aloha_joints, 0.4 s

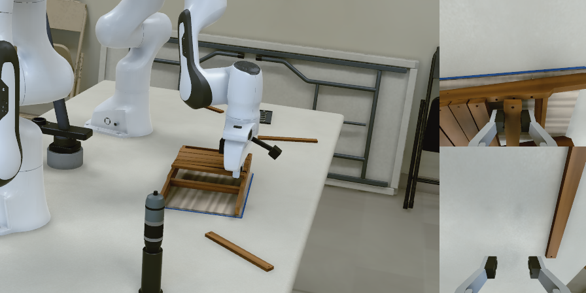R joints -41 9 -39 163 30 11 -125, 69 -706 67, 0 0 -100, 26 -97 0, 40. L joints 39 30 2 119 -3 32 -136, 504 -17 73, 0 2 -100, 1 -100 -2, 20. Camera 830 -1692 751, -21 92 -34, 97 25 8
[0.672, 0.518, 0.033, 2.080, -0.060, 0.561, -2.378, 0.24, -0.719, 0.156, -0.686, 2.850, 0.525, 0.195, -2.182, 0.51]

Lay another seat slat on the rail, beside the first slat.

[0.668, 0.525, 0.033, 2.086, -0.061, 0.550, -2.381, 0.00, -0.720, 0.156, -0.684, 2.850, 0.527, 0.196, -2.184, 0.51]
